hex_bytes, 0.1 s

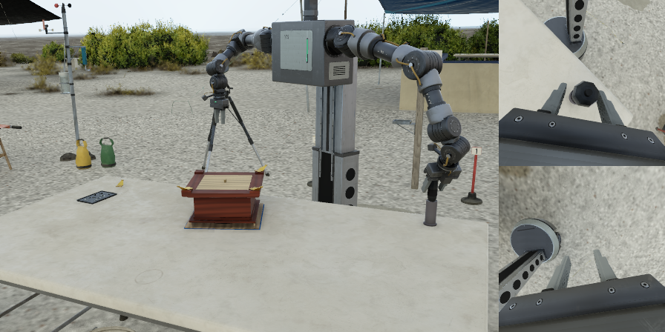R -169 460 2689, 0 100 0, -64 0 77, 43. L 653 558 1741, -10 82 57, 98 0 18, 56. Base. Camera 698, -1 26 97, 100 2 0

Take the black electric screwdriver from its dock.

8008008008008008009AD8017F98308008008007D2800800800
